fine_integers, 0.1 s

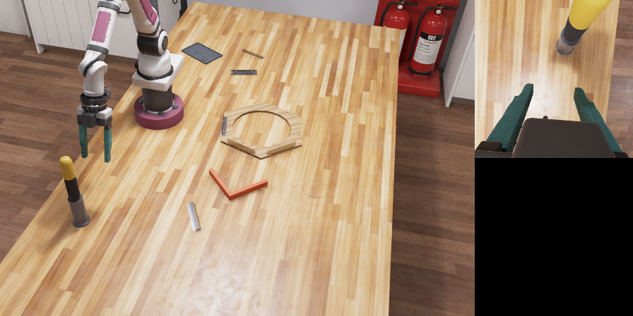R -10 -422 167, 0 -27 -96, -100 1 0, 56. Camera 603 -1361 1107, -17 73 -66, 97 25 2
-996,-42207,16726,20610,-20844,2917,5600

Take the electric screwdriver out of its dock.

-3183,-46836,16234,19909,-21165,2896,5600
